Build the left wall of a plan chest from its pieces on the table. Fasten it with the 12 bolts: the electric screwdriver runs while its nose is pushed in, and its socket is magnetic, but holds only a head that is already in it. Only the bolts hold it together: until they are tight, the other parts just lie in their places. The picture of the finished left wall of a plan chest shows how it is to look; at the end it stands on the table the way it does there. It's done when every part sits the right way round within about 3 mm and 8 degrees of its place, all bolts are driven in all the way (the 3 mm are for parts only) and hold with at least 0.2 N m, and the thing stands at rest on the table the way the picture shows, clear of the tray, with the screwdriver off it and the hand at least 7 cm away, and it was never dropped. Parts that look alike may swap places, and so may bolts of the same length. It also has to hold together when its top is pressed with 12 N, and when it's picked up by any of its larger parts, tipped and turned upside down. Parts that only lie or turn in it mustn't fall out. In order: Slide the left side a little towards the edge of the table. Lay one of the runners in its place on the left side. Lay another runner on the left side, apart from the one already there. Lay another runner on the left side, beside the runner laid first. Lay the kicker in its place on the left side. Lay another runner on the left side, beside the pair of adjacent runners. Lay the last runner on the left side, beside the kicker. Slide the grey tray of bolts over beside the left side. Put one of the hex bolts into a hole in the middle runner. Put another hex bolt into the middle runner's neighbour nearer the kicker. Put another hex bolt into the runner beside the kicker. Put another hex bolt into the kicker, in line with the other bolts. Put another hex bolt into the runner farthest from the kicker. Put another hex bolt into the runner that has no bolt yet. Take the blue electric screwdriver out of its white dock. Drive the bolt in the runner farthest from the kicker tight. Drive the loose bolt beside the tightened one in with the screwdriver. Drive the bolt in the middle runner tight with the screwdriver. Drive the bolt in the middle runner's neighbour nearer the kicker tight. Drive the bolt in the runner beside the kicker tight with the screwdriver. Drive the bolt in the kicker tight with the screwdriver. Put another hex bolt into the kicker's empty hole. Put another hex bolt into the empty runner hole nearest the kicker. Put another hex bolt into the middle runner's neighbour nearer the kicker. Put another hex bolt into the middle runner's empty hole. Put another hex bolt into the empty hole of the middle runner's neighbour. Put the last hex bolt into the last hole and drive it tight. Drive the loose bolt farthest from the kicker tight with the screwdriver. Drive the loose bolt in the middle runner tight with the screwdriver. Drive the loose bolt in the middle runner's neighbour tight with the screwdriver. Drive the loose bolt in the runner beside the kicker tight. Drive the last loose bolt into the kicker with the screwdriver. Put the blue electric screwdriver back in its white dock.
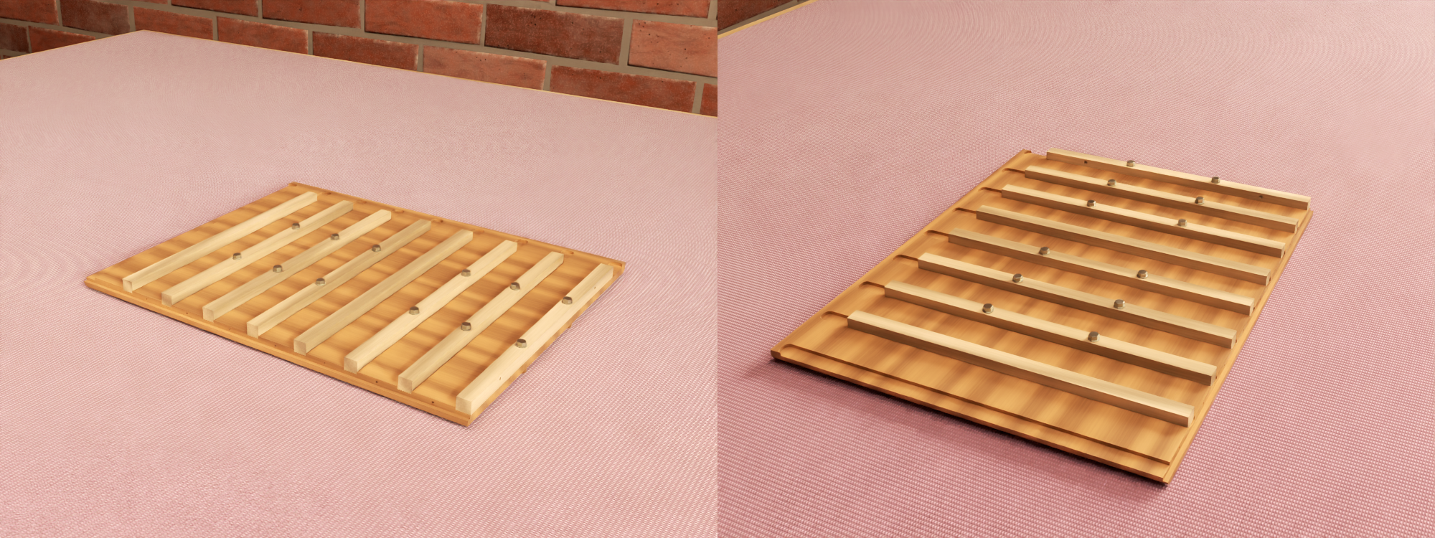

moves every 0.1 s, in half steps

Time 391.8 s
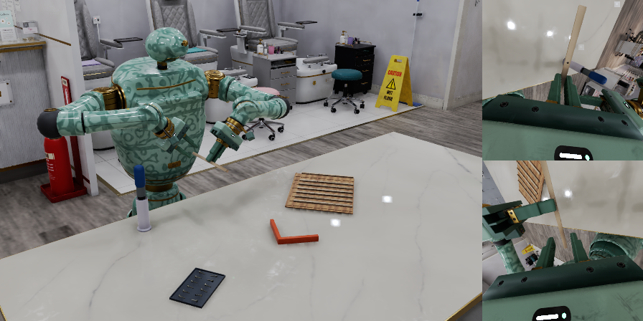C522 R458640632556571542443570457030e356605599 L474650625445573459440432459008e538624710

R467470473496500507500 L578520527505518464500
R464488468492500512500 L597524533508524454500
R452494453486500519500 L603526532512526449500
R439492441482500524500 L604524531514526450500
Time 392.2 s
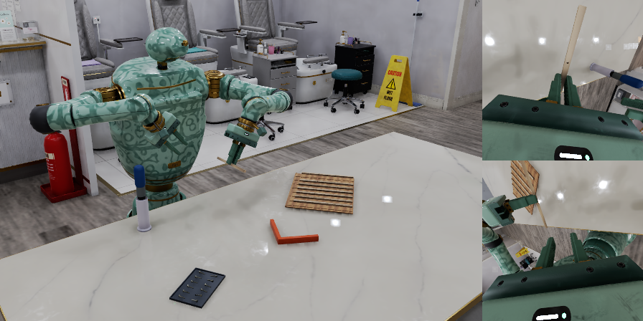C522 R449636624550578537438562453030e350602602 L494655631465589470416456468008e541617713

R432492435479500527500 L605524533516528450500
R431492432478500529500 L606524536519530454500
R430492428478500529500e484470512 L609522534521530454500
R427492427478500529500 L609520532523532455500e499488496
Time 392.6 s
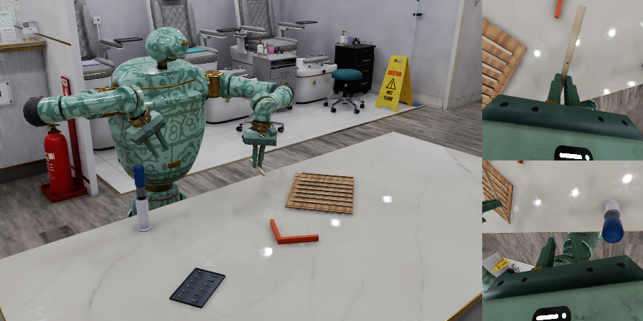C522 R434634609533591524427541445030e345596604 L517660638493599487402491485008e542612715

R426490429478500529500e488474511 L604518535526532456500
R428492429478500529500 L602520536528530457500
R429490434479500527500 L604514535530530459500
R430494442481500526500 L604516537531530462500
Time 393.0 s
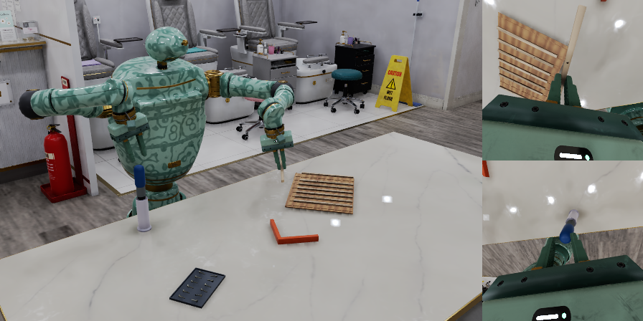C522 R419632594515598510422518440030e342592607 L540665646523597505403522510008e542611714

R440492450482500524500 L602516536533530462500
R454492460486500519500 L596514534534526465500
R469494471489500513500 L581512528532522470500
R481498481493500508500 L564508522526518477500
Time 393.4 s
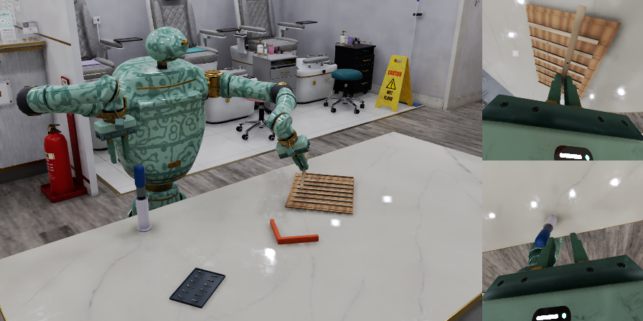C522 R408631585502600500420502440030e340590608 L561668653548585520415539536008e541613713

R490498491 L546506514518512483500
R496498499499500502500 L529504509512508489500
L513500504
hold
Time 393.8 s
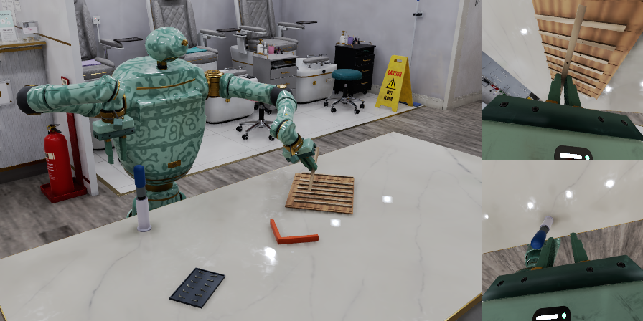C522 R407631584500600499420499440030e340589608 L568669655556579525421542545008e541615713

hold
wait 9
L499500502
L506506514506510508500
L516514530513524519500e518518535
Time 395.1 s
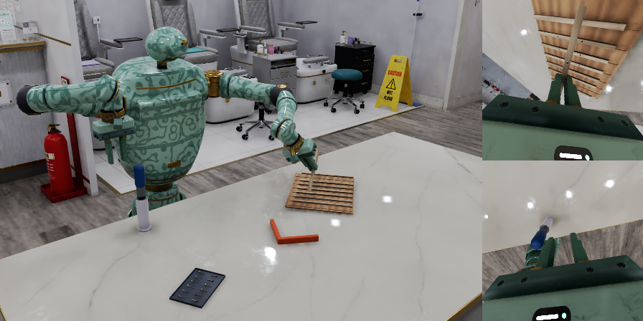C522 R407631584500600499420499440030e340589608 L569669656555580525422539548008e542615714

Re499496502 L525522546520538531500
L534528559523548541500
L534528565522556543500
L529530568522560543500
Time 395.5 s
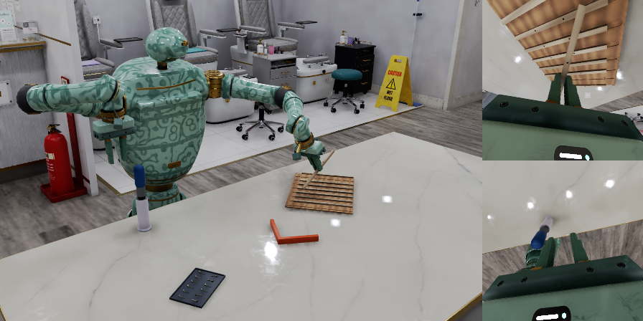C522 R407631584500600499420499440030e340589608 L575675668540589522437509577008e546620728

L530528566518562543500
L531530567514564542500
L531530567510566541500
L531530567506566540500
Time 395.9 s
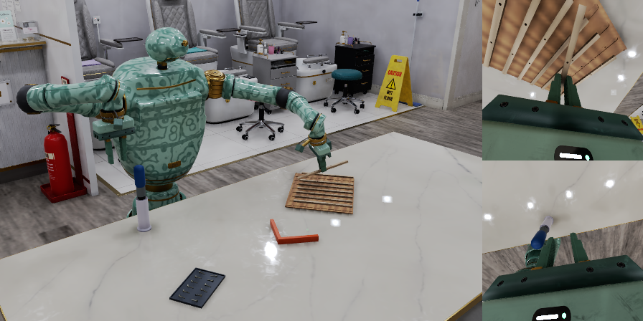C522 R407631584500600499420499440030e340589608 L582682682519596518482486597008e548623741

L531534560504560535500
L526542550499550529500
L518542531498532518500
L510538514500514506500
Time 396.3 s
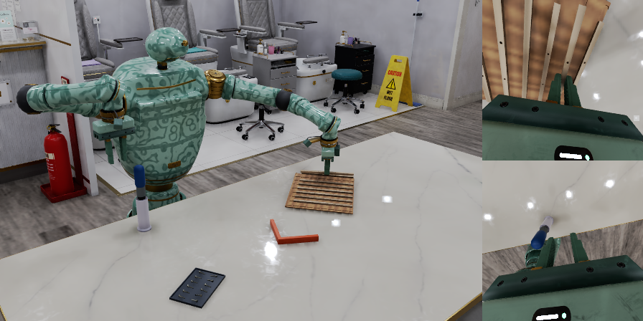C522 R407631584500600499420499440030e340589608 L587691693503599514520485597008e548627746

L503524503
L500510500500502500500
L499502502
hold
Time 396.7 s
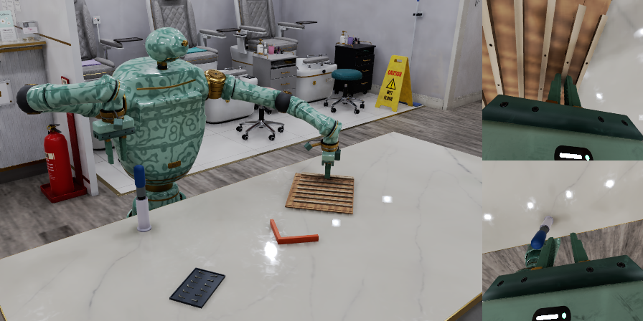C522 R407631584500600499420499440030e340589608 L588694693503599515523485596008e547629746

hold
hold
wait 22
L499506502
L499510504
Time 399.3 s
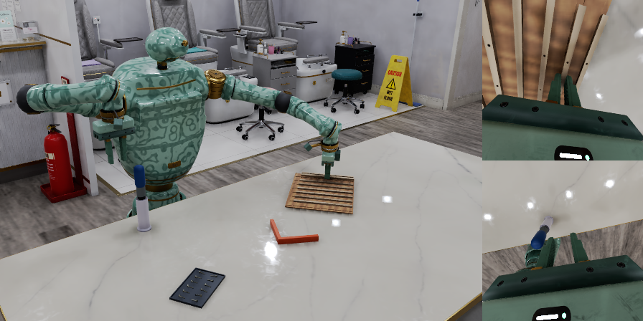C522 R407631584500600499420499440030e340589608 L588695694503599515523485596008e547629746

L499510504
L499506502
hold
L499500497
